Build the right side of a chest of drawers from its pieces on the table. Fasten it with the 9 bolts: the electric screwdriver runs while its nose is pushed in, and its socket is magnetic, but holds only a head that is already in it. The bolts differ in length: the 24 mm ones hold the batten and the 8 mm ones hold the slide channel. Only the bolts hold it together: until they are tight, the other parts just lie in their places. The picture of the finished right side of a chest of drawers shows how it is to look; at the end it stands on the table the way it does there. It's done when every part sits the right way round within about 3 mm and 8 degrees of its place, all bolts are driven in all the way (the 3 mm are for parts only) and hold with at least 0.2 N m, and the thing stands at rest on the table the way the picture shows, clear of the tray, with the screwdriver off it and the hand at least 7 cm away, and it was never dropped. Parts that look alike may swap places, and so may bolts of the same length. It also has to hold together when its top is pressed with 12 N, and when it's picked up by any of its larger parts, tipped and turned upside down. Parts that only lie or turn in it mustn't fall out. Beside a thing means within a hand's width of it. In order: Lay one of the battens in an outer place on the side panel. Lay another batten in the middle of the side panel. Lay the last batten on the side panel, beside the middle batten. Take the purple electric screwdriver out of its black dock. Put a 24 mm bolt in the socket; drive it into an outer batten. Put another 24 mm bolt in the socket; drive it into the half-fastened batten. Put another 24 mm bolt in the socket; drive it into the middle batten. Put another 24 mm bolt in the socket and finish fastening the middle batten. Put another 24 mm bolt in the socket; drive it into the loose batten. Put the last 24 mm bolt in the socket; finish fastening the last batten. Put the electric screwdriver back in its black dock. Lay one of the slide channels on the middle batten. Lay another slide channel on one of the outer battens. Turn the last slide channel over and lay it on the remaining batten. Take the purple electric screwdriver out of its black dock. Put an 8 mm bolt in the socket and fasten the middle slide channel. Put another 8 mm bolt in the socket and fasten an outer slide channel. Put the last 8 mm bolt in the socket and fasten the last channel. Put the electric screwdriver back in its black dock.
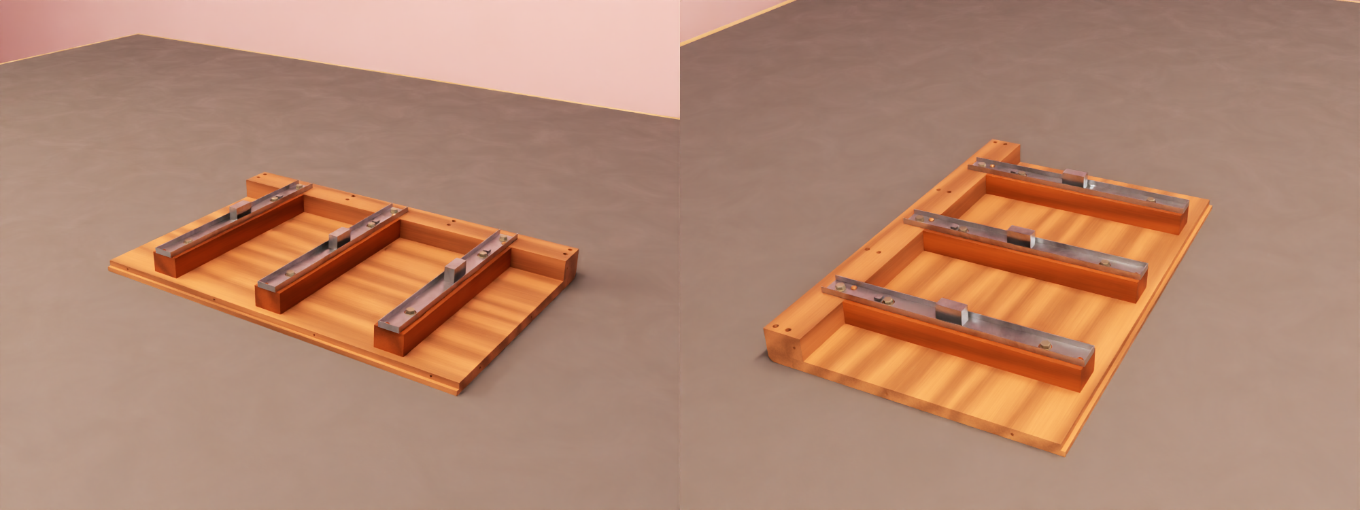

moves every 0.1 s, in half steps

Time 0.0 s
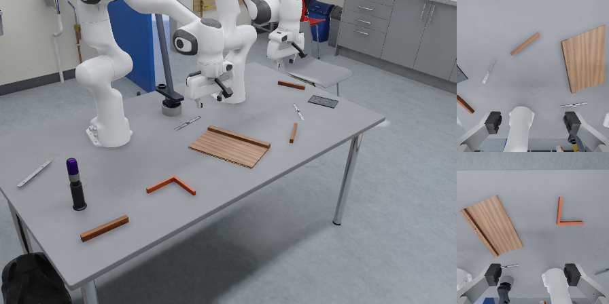C532 R498667594500600500426500433080e399582650 L576663687499600499426498433080e510583783

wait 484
L500502500500502500466
L504510502498504501500
L508522503497510500500
L514538507496516501500
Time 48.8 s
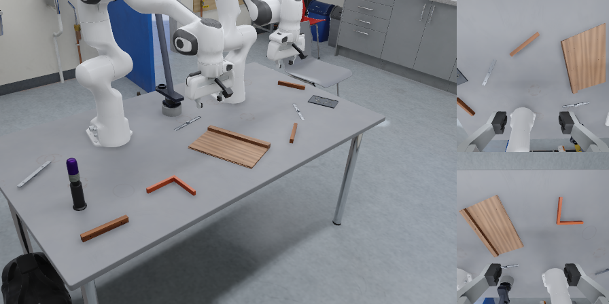C532 R498667594500600500426500433080e399582650 L577664687498600498425497434066e510583783

L519554510493524501500
L526574512493530501500
L529586512490536501500
L530592514489540499500
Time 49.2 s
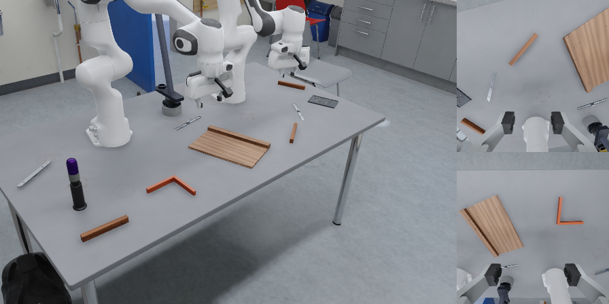C532 R498667594500600500426500433080e399582650 L582679689496600493412493453046e516582780

L532594515487542498500
L534600515486544496500
L538604517485544497500
L537600515486542496500
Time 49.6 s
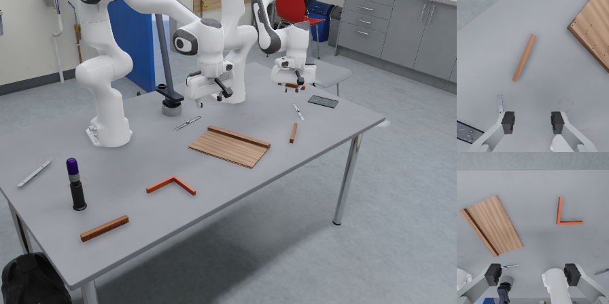C532 R498667594500600500426500433080e399582650 L589699692494599485402491484046e527581771

L534596515486540493500
L532592512486538493500
L529590512489532494500
L522582507490526495500
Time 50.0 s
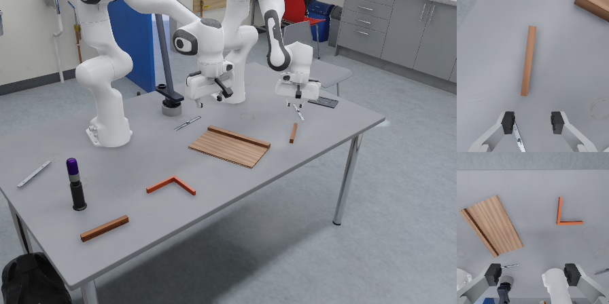C532 R498667594500600500426500433080e399582650 L596719695492597478401495513046e540585755

L514574504493520495500
L510560499495512497500
L506544498497506497500
L503528497
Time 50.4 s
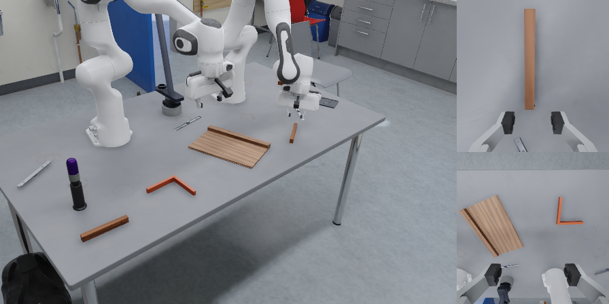C532 R498667594500600500426500433080e399582650 L598732695492597475403498524046e548591744

L499516496
L499508498500500500500
hold
hold
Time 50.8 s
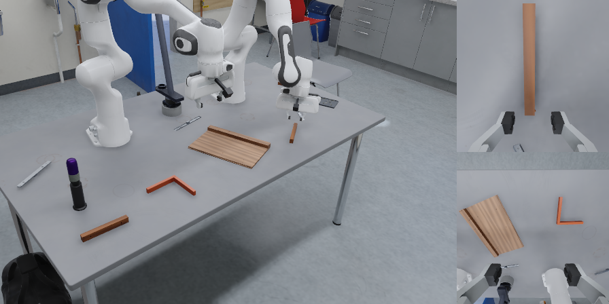C532 R498667594500600500426500433080e399582650 L598734695492597475403498524046e550593743

L500498500
hold
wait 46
L500502500
L502508499
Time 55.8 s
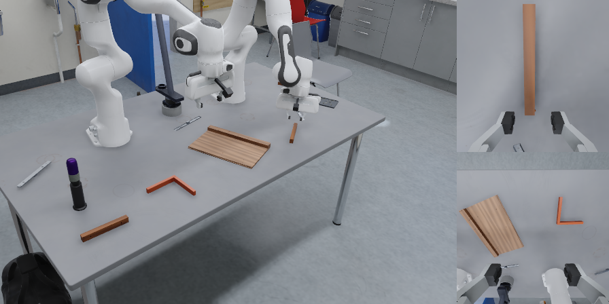C532 R498667594500600500426500433080e399582650 L598734695492597475403498524046e550593743

L504516499
L506524498
L506530498
L503532497
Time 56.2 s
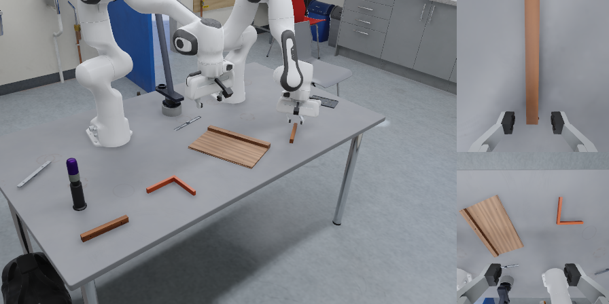C532 R498667594500600500426500433080e399582650 L599739694492597476403498524046e553596740

L502528499
L500524500
L500520500
L500514500
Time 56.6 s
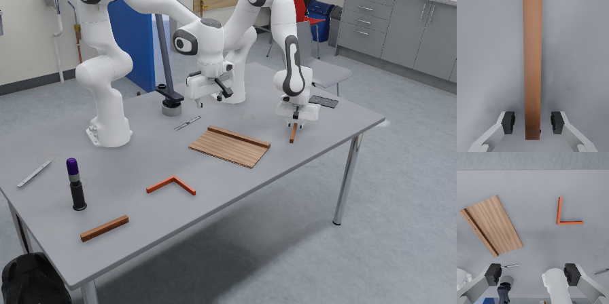C532 R498667594500600500426500433080e399582650 L599744694492597475403498524046e557599737

L500508500500500500460
L500502500500500500460
L500500500500500500460
L500500500500500500472
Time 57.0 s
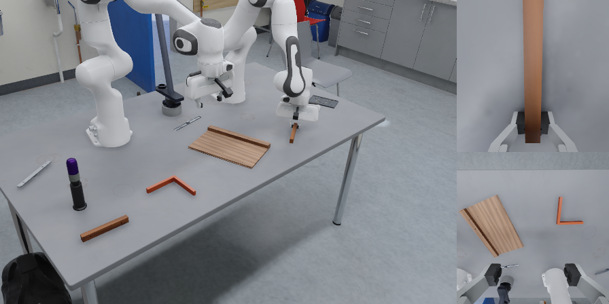C532 R498667594500600500426500433080e399582650 L599745694492597475403498524016e558600736

hold
hold
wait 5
Le527502525
hold
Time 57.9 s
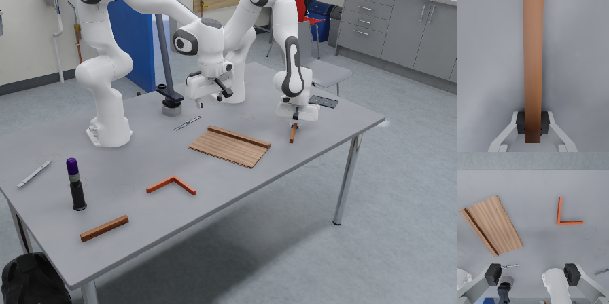C532 R498667594500600500426500433080e399582650 L599745694492597476403498524017e560600738

hold
L502500499
R500500500
hold
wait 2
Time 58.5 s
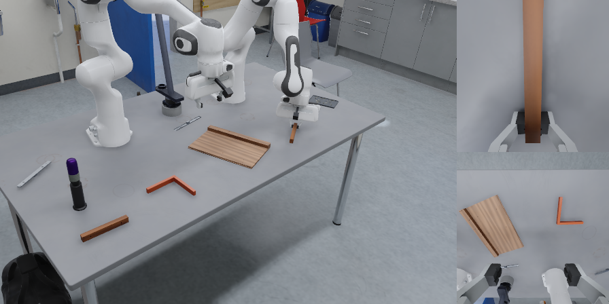C532 R498667594500600500426500433080e399582650 L599745694492597476403498524017e561600739

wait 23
R501500502498498501466
R504504507495494504500 L500494500
R509508519488488508500 L499484498
R513514534478480511500 L499470496498502501500
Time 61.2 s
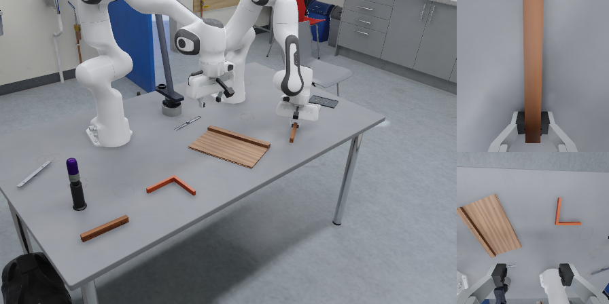C532 R499668596497600496429495430059e399582651 L599743694492597475403498524017e560599740

R519520547469470516500 L494458490498504504500
R528528563460458521500 L482448479498508510500
R534534576451448523500 L467442465499516517500
R538536584447442522500 L456444449500524524500
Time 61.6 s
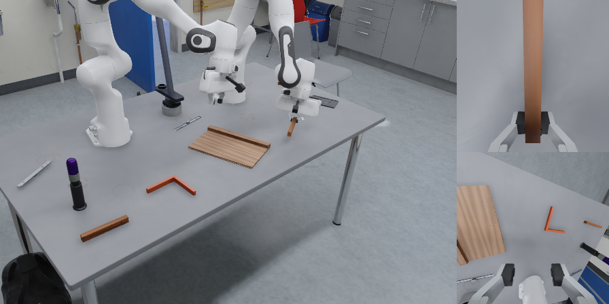C532 R503672606489595473449471419046e402582653 L596735691486596475404494529017e552593744

R539534585446442517500 L445450436499530530500
R539536588446440515500 L437456427501534531500
R540538589448436510500 L434456420502538533500
R539538582454438505500 L432456418505540530500
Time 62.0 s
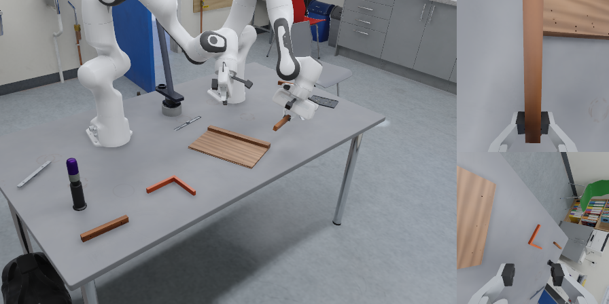C532 R512681626501573432494432427046e409583655 L583724675459590484419472552017e549592744

R536536572459444501500 L434456420508540525500
R534534555465454499500 L434456420511540519500
R533534538473464499500 L432454418512542514500
R526528515483476499500 L434454417513540509500
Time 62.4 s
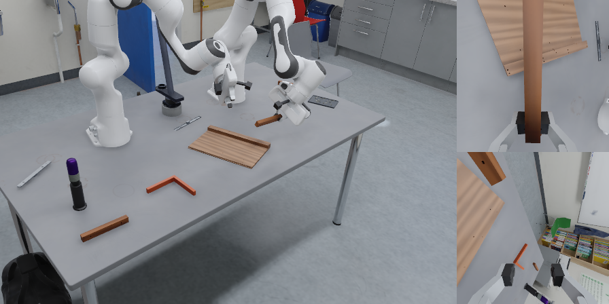C532 R519689638526553419517415449046e417586655 L569714658445583505442457569017e550595738

R518522500492486499500 L434454417514538504500
R512514490 L436456420513536497500
R506508489 L440458425510534494500
R502504493 L448464437509526492500
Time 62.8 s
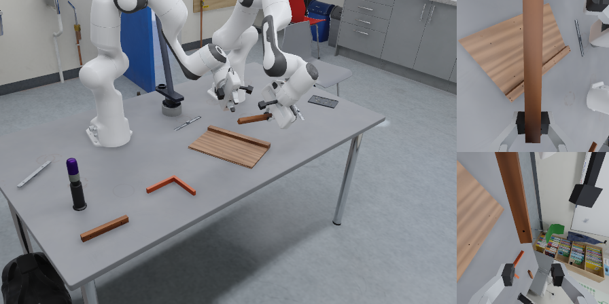C532 R522692638531550419519413454046e421587653 L557706644449582525459451577017e548601728

R500502497 L458472452508520493500
L470480465505514493500
L482488479503508495500
L489496491
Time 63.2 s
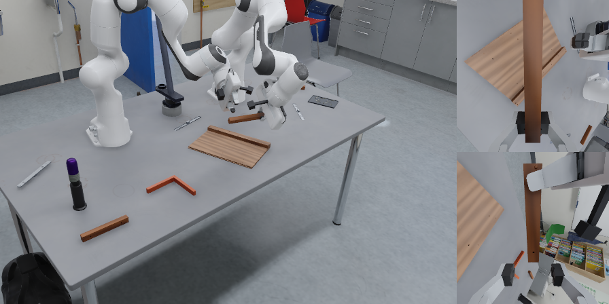C532 R522692637531550419519414454046e421587653 L549700634458583536467449579017e546605722

hold
hold
hold
hold
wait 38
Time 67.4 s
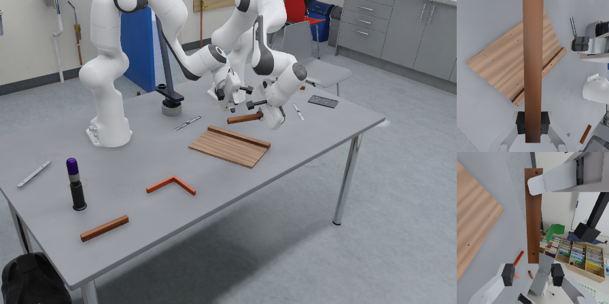C532 R522692637531550419519414454046e421587653 L548700634458583536467449579017e546605722

R502502496499498498500
R503504492
R507510483
R512514477
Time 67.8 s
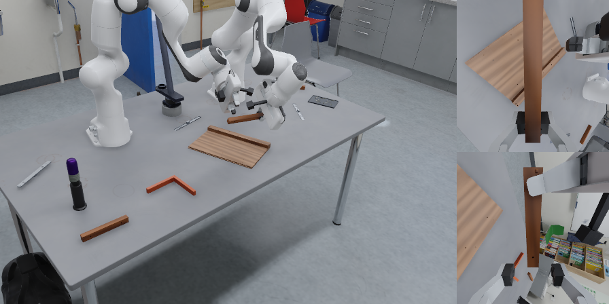C532 R523694635532550419519413454046e422588652 L548700634458583536467449579017e546605722

R514518470
R514518470500498500500
R512516474
R509516477
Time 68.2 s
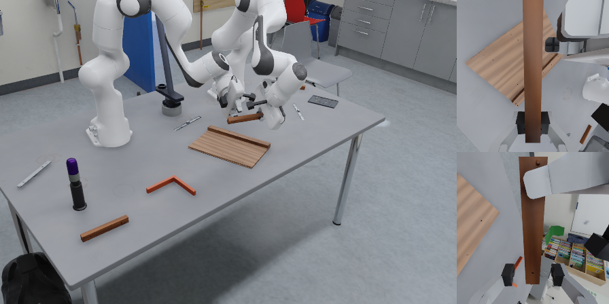C532 R525697629532550419520413454046e425590650 L548700634458583536467449579017e546605722

R509514479
R509510479
R507508486
R505506490500500500460
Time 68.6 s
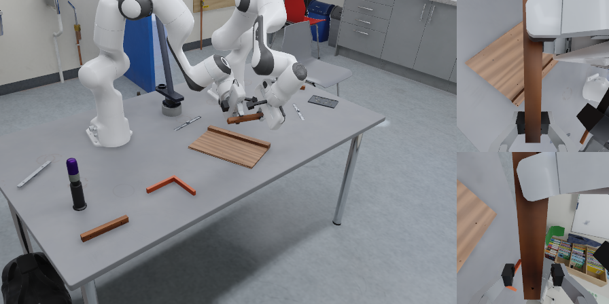C532 R527699625532550419520413454046e428591648 L548700634458583536467449579017e546605722

R502504496500500500460
R500500497500500500460
R500500500500500500472
R500500500
hold
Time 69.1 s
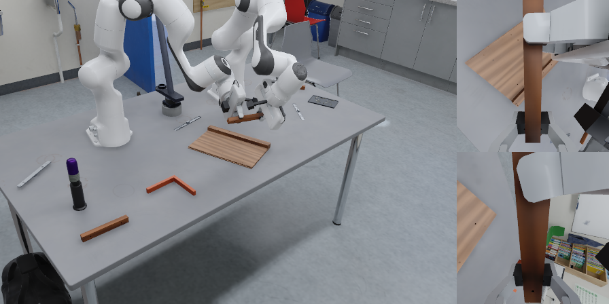C532 R527700625532550419520413454022e428591647 L548700634458583536467449579017e546605722

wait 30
L502500499500500500530
hold
hold
L500500500
hold
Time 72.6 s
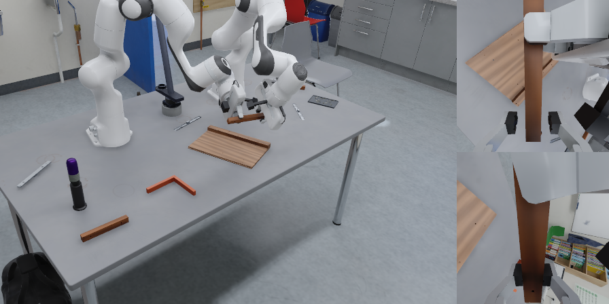C532 R527700625532550419520413454022e428591647 L548700633458583536467449579046e546605722

hold
hold
L502496499
L506492498
L512482495
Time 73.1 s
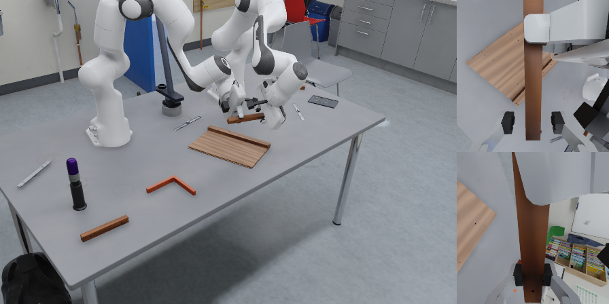C532 R527700625532550419520413454022e428591647 L549699633458583536467449579047e546605722

L520474493
R500500500502502499500 L527468503501498502500
R501504502505504496500 L531470518503496503500
R504508505513514491500 L531478536501492504500
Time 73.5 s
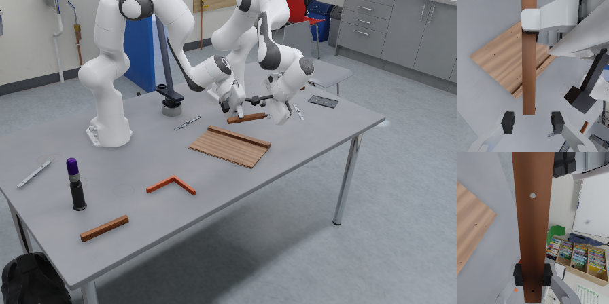C532 R527700625532550420518414453022e429591647 L554693634457583536466448579047e547604724

R507514508523524483500 L526492554501490504500
R511520509531534478500 L525504578501486504500
R512528511536542474500 L520510596502484506500
R515532514542552469500 L522514608501480504500
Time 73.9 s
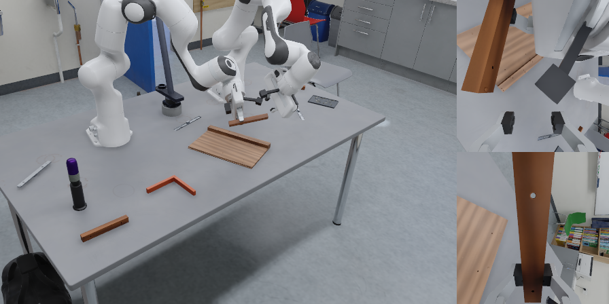C532 R529703626524560424497422437022e432594645 L558693647452581533462447576047e547596734

R516536518545560466500 L519518608501478504500
R517534517545564469500 L521518606500476503500
R516534515543564471500 L525518605497474503500
R516534515540566470500 L534516600496470501500
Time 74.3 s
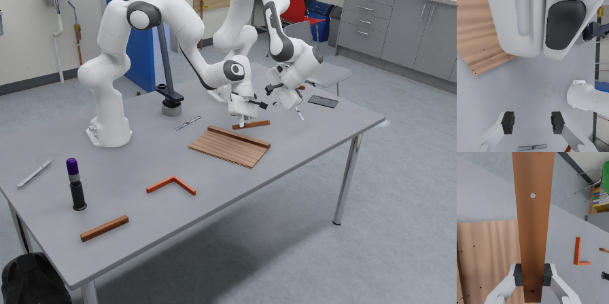C532 R533711631508581442444455430022e437598641 L563697672444580522450446568047e542588748

R517536517539570472500 L544516594494468500500
R520536517539572474500 L552514587494466500500
R519534516536572477500 L562512584492464499500
R519534516534572478500 L570512585492460497500
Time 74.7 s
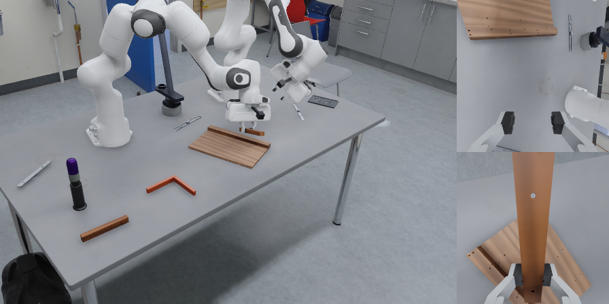C532 R538718634500593464409485462022e442603637 L574701691440580503434449556047e539584758

R519534518534574481500 L574514586490458495500
R517534517534574484500 L572514583489458494500
R517534517531572487500e519522491 L569514577491460492500
R515538514525564489500e523518514 L567510574493460492500
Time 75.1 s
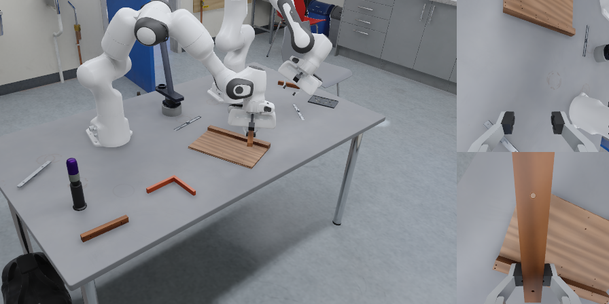C532 R542725637498599488401500515022e446608633 L589703708446582480418456537047e537583766

R513542515520554493500e527516537 L571514579493460492500
R511540509513538494500e524516540 L576516582494460490500
R507534505507524496500e520516530 L579516585495460488500
R503528500503512497500 L575514583497462487500
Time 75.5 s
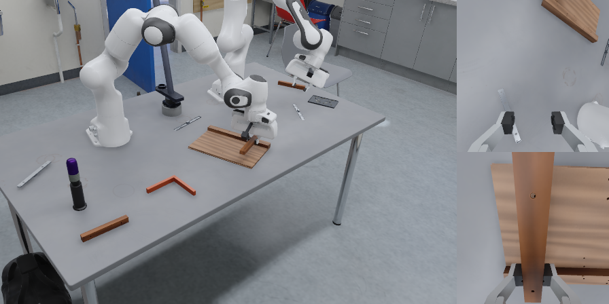C532 R545732638500600500410500543022e451611640 L603706723458583464409462516047e539583770

R500520500e510510512 L566512583498464489500
R497514500500500500500 L553514586499464490500
L541518594501462489500
L531520600502462490500
